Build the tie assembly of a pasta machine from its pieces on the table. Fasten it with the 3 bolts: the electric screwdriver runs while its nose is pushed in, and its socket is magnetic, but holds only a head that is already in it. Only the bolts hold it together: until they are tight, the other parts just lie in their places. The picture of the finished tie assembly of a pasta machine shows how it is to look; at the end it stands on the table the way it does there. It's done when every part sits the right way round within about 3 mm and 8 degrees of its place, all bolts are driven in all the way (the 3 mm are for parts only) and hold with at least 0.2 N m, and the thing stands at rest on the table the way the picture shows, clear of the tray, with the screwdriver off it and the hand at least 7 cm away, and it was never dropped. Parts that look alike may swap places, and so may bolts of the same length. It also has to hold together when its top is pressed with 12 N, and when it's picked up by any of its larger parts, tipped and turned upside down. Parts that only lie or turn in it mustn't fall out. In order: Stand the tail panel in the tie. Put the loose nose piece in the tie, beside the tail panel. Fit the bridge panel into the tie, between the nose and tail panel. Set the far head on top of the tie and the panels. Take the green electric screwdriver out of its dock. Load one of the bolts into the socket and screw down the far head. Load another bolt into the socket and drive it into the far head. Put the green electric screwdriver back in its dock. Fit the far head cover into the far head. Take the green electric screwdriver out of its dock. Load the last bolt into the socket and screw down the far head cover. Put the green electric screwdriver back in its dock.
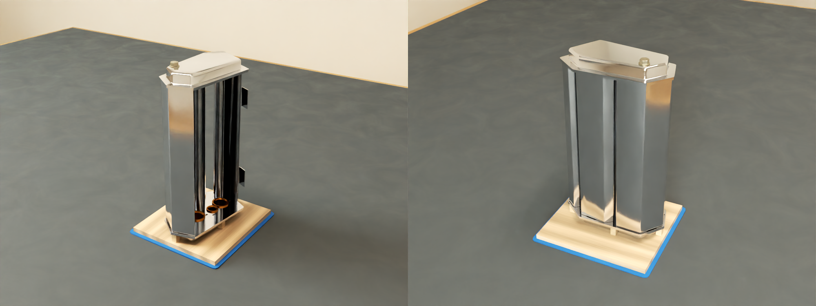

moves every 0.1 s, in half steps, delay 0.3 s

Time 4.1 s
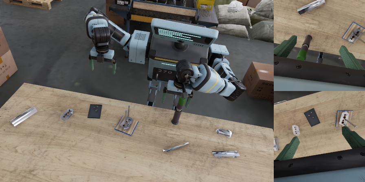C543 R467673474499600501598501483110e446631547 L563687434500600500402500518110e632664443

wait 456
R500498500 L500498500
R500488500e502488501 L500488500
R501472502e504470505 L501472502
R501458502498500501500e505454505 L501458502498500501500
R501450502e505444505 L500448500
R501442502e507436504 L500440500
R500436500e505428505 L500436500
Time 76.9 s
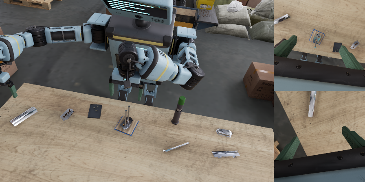C543 R350688434500600501598500482110e374645507 L500657411500600500402500518110e568635426

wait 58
R502508508499496504500
R503522520501488510500
R507536531500478516500
R508544537500472521500
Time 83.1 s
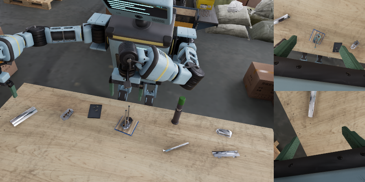C543 R350688434499600500598501482110e374645506 L500657411500600500402500518110e567635426

R509552545499468525500
R509560554498462530500
R512566559495460533500
R514566558492460531500
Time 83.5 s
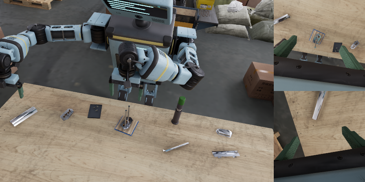C543 R352696441485599499599515500110e372647516 L500657411500600500402500518110e567635426

R514568556490458530500
R515568554488458530496
R517566551483460530500
R518562549483460528500
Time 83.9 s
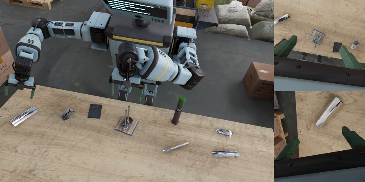C543 R354711454463592487588539527110e371648535 L500657411500600500402500518110e567635426

R517558547482462524468e513490554
R518552543481464520500
R517544537482468518465
R514540534487474514500
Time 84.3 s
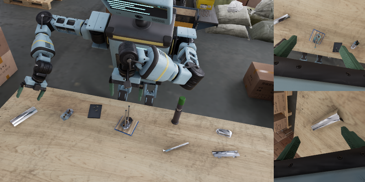C543 R358726466452579463565561546100e373644551 L500657411500600500402500518110e568635426

R510528522489480511486
R507520517492486508500e505508511
R505512511495490505500
R502506506
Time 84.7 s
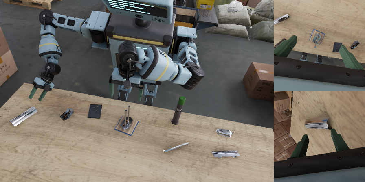C543 R361735474453568443546573550051e375644558 L500657411500600500402500518110e568635426

R500500500498498501500
hold
R500500500498500501503
hold
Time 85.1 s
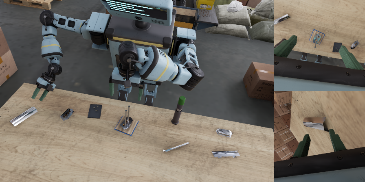C543 R362737476455564438541577550050e376645560 L500657411500600500402500518110e567635426

R500500500500500500497
hold
hold
hold
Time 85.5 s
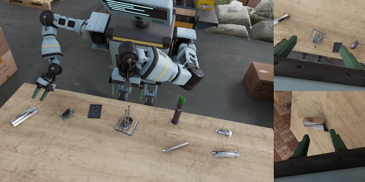C543 R363738476455564438540577549052e376645560 L500657411500600500402500518110e567635426

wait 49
R496504495500500500486
R491516484
R487526475500500500479
R484530471
R484528473500498500500
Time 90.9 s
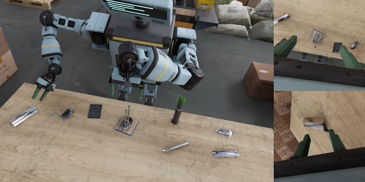C543 R362738475455564438540577550045e376645559 L500657411500600500402500518110e567635426

R486522479
R487516485
R493512490
R494508493
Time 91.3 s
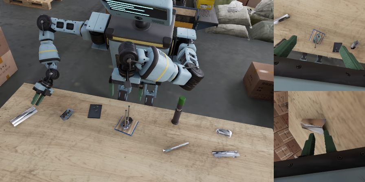C543 R359744469455564437540577550024e373649551 L500657411500600500402500518110e567635426

R494506493
R496506495
R499504496
R498502499
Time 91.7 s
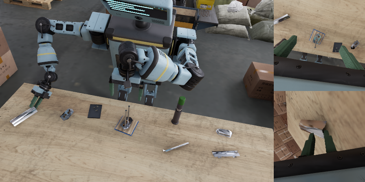C543 R357747467455564437540577550024e372651548 L500657411500600500402500518110e567635426

R498502499
R499502498
R499502498
hold
